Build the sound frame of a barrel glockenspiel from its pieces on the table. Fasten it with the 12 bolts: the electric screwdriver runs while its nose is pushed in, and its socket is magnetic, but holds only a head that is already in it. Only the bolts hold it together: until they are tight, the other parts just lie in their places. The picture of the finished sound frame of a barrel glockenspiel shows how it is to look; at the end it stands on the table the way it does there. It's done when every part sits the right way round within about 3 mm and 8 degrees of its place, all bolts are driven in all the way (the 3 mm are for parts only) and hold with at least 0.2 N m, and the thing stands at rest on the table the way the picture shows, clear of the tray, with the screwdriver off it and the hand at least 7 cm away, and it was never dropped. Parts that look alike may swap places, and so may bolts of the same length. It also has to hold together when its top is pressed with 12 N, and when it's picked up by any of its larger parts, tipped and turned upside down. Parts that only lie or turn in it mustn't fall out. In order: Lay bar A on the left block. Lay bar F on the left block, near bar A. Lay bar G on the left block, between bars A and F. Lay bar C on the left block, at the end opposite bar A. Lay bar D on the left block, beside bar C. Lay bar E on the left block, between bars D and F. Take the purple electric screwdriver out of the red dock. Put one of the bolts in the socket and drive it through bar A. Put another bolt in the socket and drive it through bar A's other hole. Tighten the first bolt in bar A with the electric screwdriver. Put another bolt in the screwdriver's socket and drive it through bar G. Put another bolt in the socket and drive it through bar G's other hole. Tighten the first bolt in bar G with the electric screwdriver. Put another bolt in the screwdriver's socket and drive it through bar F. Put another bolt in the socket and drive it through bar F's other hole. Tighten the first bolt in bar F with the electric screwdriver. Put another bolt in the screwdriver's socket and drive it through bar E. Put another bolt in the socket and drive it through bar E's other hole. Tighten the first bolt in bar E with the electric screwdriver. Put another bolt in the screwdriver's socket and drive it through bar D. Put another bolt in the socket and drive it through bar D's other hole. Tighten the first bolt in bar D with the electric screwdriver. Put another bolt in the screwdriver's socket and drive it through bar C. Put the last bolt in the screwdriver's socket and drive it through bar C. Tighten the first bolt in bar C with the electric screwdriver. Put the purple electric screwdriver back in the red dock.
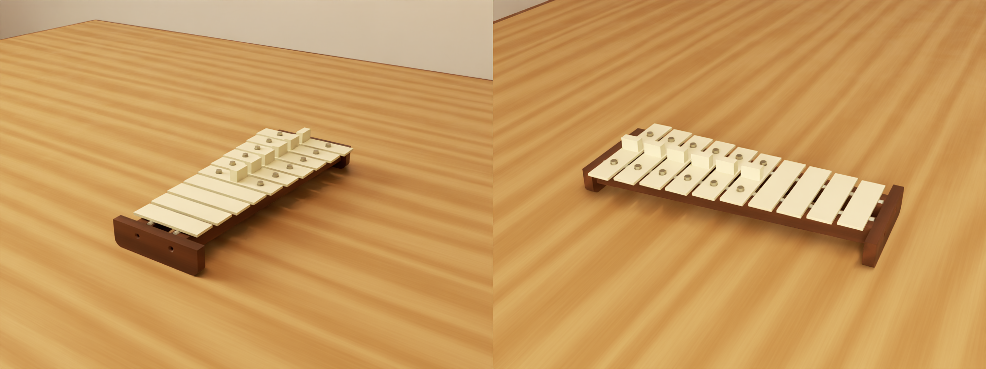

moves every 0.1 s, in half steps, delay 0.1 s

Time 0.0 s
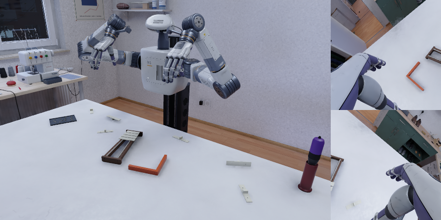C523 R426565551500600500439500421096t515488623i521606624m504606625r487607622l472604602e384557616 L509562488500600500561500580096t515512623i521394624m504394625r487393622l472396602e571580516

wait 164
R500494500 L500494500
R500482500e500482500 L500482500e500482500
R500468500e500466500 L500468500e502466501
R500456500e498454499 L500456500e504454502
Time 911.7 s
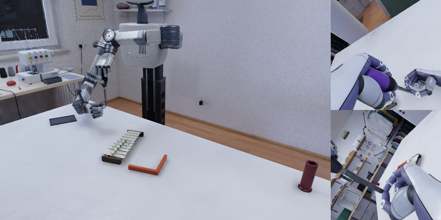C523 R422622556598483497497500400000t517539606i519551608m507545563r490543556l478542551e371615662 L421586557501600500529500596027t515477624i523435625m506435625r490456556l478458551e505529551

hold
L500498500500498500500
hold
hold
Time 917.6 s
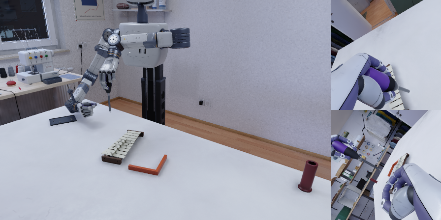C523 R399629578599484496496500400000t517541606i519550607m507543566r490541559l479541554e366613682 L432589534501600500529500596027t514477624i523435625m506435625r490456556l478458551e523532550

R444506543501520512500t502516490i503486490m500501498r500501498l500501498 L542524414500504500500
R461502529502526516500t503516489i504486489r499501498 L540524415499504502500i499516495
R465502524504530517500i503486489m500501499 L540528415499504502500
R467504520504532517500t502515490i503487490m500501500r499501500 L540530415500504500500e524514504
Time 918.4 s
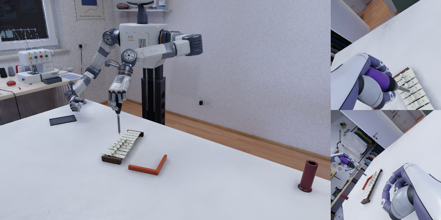C523 R380632589590507457457500410000t518541606i519551607m507544567r490541560l479541554e367607709 L449602499500600500535499594027t514477624i524435625m506435625r490456556l478458551e535541551

R477504512511532516500m499500505r500500502l500500502 L521530461
R475504511511532514500r500500502l500500502 L512522473499502502500i497516494e498508499
R474504510511532514500t500499500r500500502l500500502 L505518485
R476504509511532514500t500499500i500501500m500500501r500500502 L503512493
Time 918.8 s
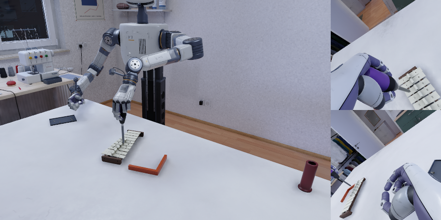C523 R375633591576521438437501423000t517538606i519556608m506544573r490541564l479540558e369602717 L453609491500600501537499593027t514477624i524435625m506435625r490456556l478458551e535544551

R477504507512534512500r500500502l500499501 L503508499
R477504507514534513500
R478504506514532513500r500500501
R477504503515532511500t500499500e456462496
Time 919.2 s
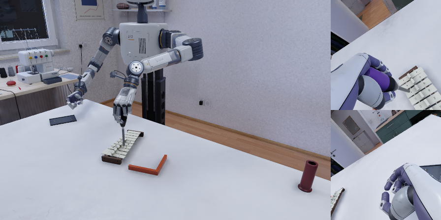C523 R369635592556534425420500440000t517538606i519557608m506544574r490541566l478539560e363595721 L454611490500600501537499593027t514477624i523435625m506435625r490456556l478458551e535545551

R477506503516532509500
R478506501516532507500
R476506500516534507500 L500498500
R477506498518534508500
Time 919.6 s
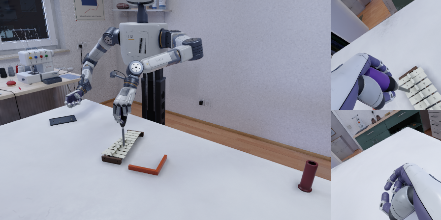C523 R363636592535546418408500461000t517537606i519557608m506544574r490541566l478539560e356591717 L453611490500600501537499593027t514477624i523435625m506435625r490456556l478458551e535544551

R477506498519532506500
R477504497518532504500
R479506497518532504500
R480506496519532502500t500499500i500501500
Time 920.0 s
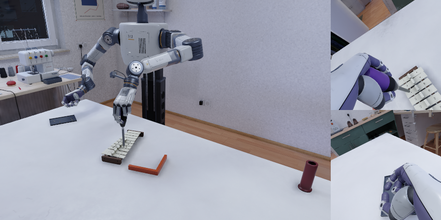C523 R357638591513558420401500485000t517537606i519557608m506544574r490541566l478539560e356595711 L453611490500600501537499593027t514477624i523435625m506435625r490456556l478458551e535544551

R479508493520532500500
R477508492520534500500
R477508492520534500500
R479506493519532497500
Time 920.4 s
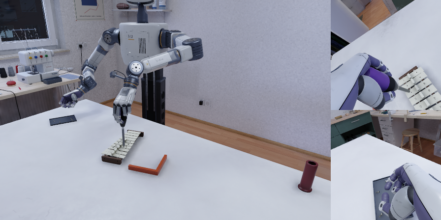C523 R351640590493569428400500509000t517536606i519558608m506544574r490541566l478539560e361605701 L453611490500600501537499593027t514477624i523435625m506435625r490456556l478458551e535544551

R479508493517532496500
R480510491517532496500e544548440
R481510489518532495500e559552436
R481510489518534493500e561546431
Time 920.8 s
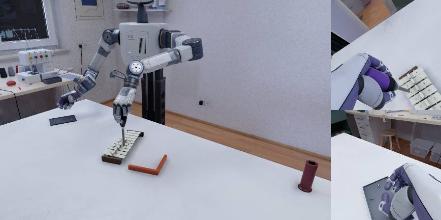C523 R346642589480578441405500532000t517536606i519558608m506544574r490541566l478539560e370614689 L453611490500600501537499593027t514477624i523435625m506435625r490456556l478458551e535545551

R481512489518534493500e555536428
R482512490517532492500e557530425
R485512489515532491500e561526422
R483514488516532489500e560518417
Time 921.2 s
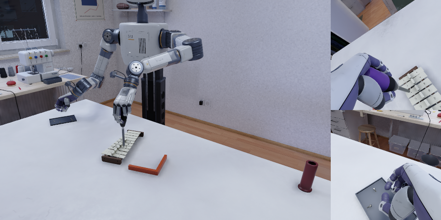C523 R342645587473586457416500554000t517536606i519558608m506544574r490541566l478539560e383621673 L453611490500600501537499593027t514477624i523435625m506435625r490456556l478458551e535544551

R482518490516532489500e551508418
R484518491514532489500
R488516493511528490500e517494436
R490514493508524491500
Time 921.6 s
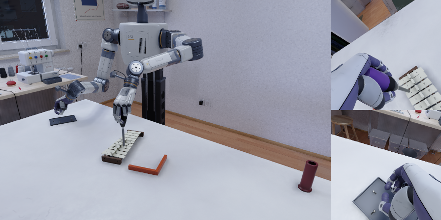C523 R339649585472592473431500572000t517536606i519558608m506544574r490541566l478539560e390621657 L453611490500600501537499593027t514477624i523435625m506435625r490456556l478458551e535544551

R493514497506518492500
R495514498504512495500
R496514498503506497500
R498512499
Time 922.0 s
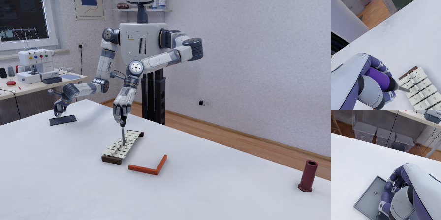C523 R337653585475595481440500580000t517536606i519558608m506544574r490541566l478539560e391620651 L453611490500600501537499593027t514477624i523435625m506435625r490456556l478458551e535545551

R500510500
R502506501
R502502501
hold
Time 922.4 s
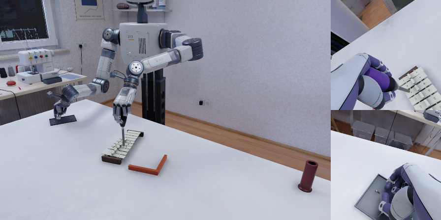C523 R337654585475595481440500580000t517536606i519558608m506544574r490541566l478539560e391620651 L453611490500600501537499593027t514477624i523435625m506435625r490456556l478458551e535545551

hold
hold
hold
hold
hold
hold
hold
Lt503465487
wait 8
Lm500513495
hold
hold
Lt504465486
hold
hold
hold
hold
hold
hold
L499500502
L499504502
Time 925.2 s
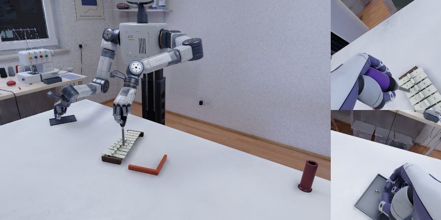C523 R337654585475595481440500580000t517536606i519558608m506544574r490541566l478539560e391620651 L453611490500600501537499593027t515477624i524435625m507435625r490456556l478458551e535545551

L499506502
L502508501
L502508501
L502506501
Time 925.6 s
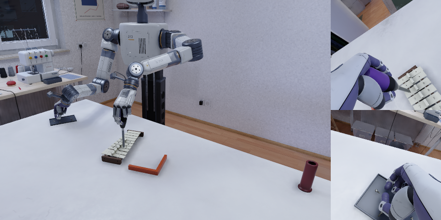C523 R337654585475595481440500580000t517536606i519558608m506544574r490541566l478539560e391620651 L454613490500600501537499593027t515477624i524435625m507435625r490456556l478458551e535546551

L499504502
L499504502
L501502503
hold
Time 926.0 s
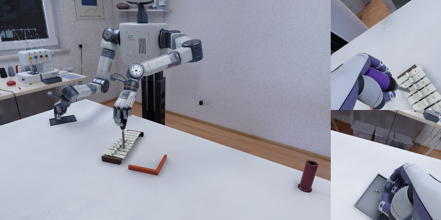C523 R337654585475595481440500580000t517536606i519558608m506544574r490541566l478539560e391620651 L453614491500600501537500593027t515477624i524435625m507435625r490456556l478458551e535546551

hold
hold
L500498500
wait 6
Lm499514494
hold
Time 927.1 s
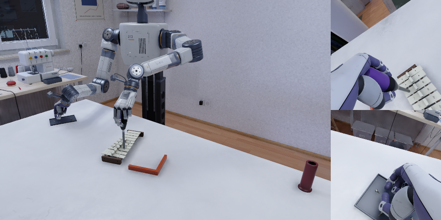C523 R337654585475595481440500580000t517536606i519558608m506544574r490541566l478539560e391620651 L454615491500600501537499593027t515477624i523435625m506435625r490456556l478458551e535546551

hold
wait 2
L500498500
hold
hold
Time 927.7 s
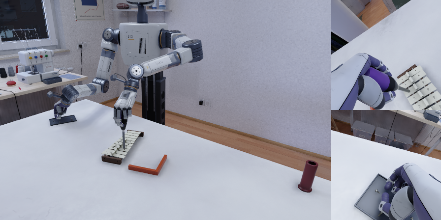C523 R337654585475595481440500580000t517536606i519558608m506544574r490541566l478539560e391620651 L454615490500600501537499593027t515477624i523435625m506435625r490456556l478458551e535547551

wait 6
L500498500
L500500500
hold
L500500500
L500500500
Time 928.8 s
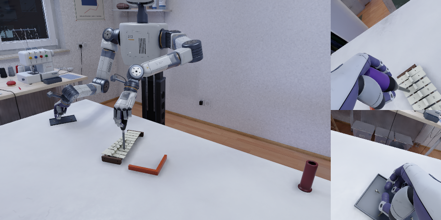C523 R337654585475595481440500580000t517536606i519558608m506544574r490541566l478539560e391620651 L454615490500600501537499593027t515477624i523435625m506435625r490456556l478458551e534547551

L499500502
hold
L500500500
hold
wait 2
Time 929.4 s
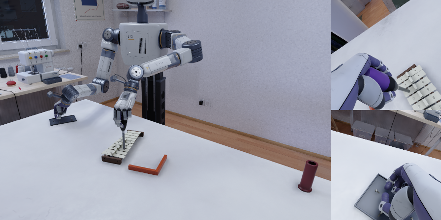C523 R337654585475595481440500580000t517536606i519558608m506544574r490541566l478539560e391620651 L454616490500600501537499593027t515477624i523435625m506435625r490456556l478458551e534547551

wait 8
L501498503
L501498507
L501498507
L501500507t504465487
L501500507
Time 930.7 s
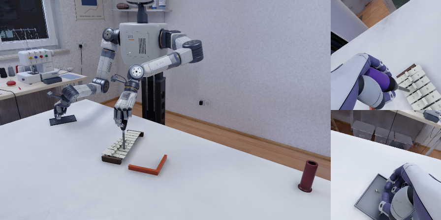C523 R337654585475595481440500580000t517536606i519558608m506544574r490541566l478539560e391620651 L454616491499600500537500593027t515477624i523435625m506435625r490456556l478458551e535547551

hold
L500500500
L498500495
L498500495
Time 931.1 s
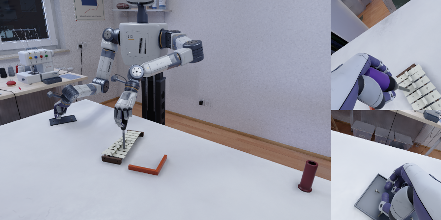C523 R337654585475595481440500580000t517536606i519558608m506544574r490541566l478539560e391620651 L454616491499600500537500593027t515477624i523435625m506435625r490456556l478458551e535547551

hold
hold
hold
Lt503465487
hold
hold
L500500500
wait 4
L500504500
L501506498
hold
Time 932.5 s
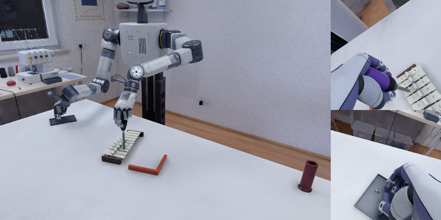C523 R337654585475595481440500580000t517536606i519558608m506544574r490541566l478539560e391620651 L454616491500600500537500593027t515477624i523435625m506435625r490456556l478458551e535547551

L503508499
L502510501
hold
L502508501
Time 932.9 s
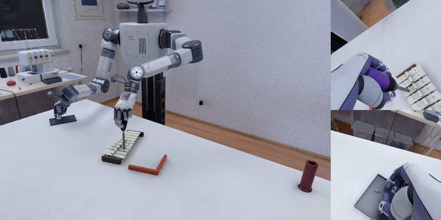C523 R337654585475595481440500580000t517536606i519558608m506544574r490541566l478539560e391620651 L454616491499600500537500593027t515477624i523435625m506435625r490456556l478458551e535548551

hold
hold
hold
L502510501
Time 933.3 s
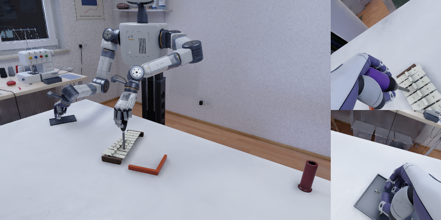C523 R337654585475595481440500580000t517536606i519558608m506544574r490541566l478539560e391620651 L454616491499600500537500593027t515477624i523435625m506435625r490456556l478458551e535548551

hold
hold
hold
hold
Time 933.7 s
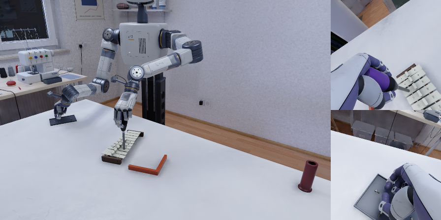C523 R337654585475595481440500580000t517536606i519558608m506544574r490541566l478539560e391620651 L454616491499600500537500593027t515477624i523435625m506435625r490456556l478458551e535548551

hold
hold
hold
hold
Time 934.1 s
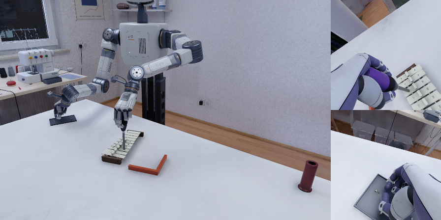C523 R337654585475595481440500580000t517536606i519558608m506544574r490541566l478539560e391620651 L454616491499600500537500593027t515477624i523435625m506435625r490456556l478458551e535548551

L500510500
hold
hold
L503508499i498516495
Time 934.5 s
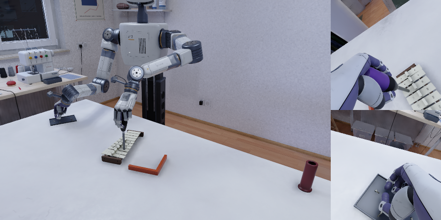C523 R337654585475595481440500580000t517536606i519558608m506544574r490541566l478539560e391620651 L454617491499600500537500593027t515477624i523435625m506435625r490456556l478458551e535548551

hold
hold
hold
L502508501
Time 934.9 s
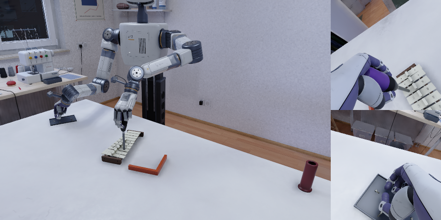C523 R337654585475595481440500580000t517536606i519558608m506544574r490541566l478539560e391620651 L454617491499600500537500593027t515477624i524435625m506435625r490456556l478458551e535548551

hold
L502510501
hold
hold
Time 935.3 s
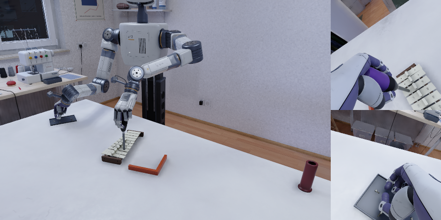C523 R337654585475595481440500580000t517536606i519558608m506544574r490541566l478539560e391620651 L454617491499600500537500593027t515477624i524435625m506435625r490456556l478458551e535548551

hold
hold
hold
L501508498
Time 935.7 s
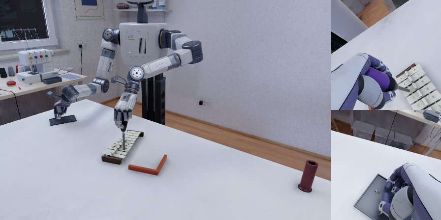C523 R337654585475595481440500580000t517536606i519558608m506544574r490541566l478539560e391620651 L454617491499600500537500593027t515477624i524435625m506435625r490456556l478458551e535548551

L501510498
Lt497465486m501511495
L497508501t497465486i498517494
hold
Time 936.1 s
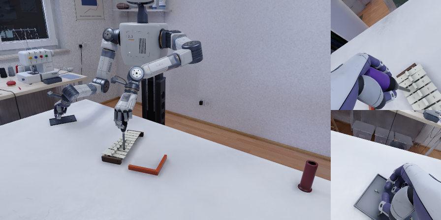C523 R337654585475595481440500580000t517536606i519558608m506544574r490541566l478539560e391620651 L454617490500600500537500593027t516477624i524435625m506436625r490456556l478458551e534548551

hold
Li497516495
hold
L502510501
hold
Lm499513495
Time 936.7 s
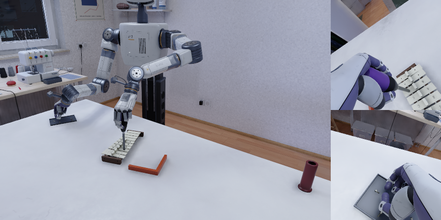C523 R337654585475595481440500580000t517536606i519558608m506544574r490541566l478539560e391620651 L454617490500600500537500593027t515478624i524435625m507435625r490456556l478458551e534548551

hold
hold
hold
hold
hold
